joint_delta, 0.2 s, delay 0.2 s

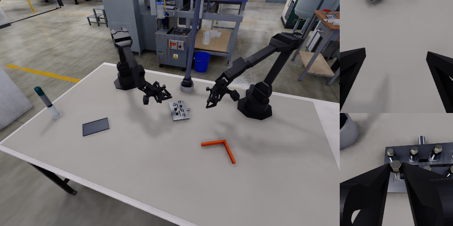R joints 47 20 102 58 65 -104, 238 -47 101, -50 59 -63, 82 57 -12, 13. L joints 50 -10 125 14 51 -47, 238 192 113, 1 -32 -95, -100 0 -1, 66. Camera 967 231 738, -66 -25 -71, -34 94 -2

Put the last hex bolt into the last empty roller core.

R521534482512500417495
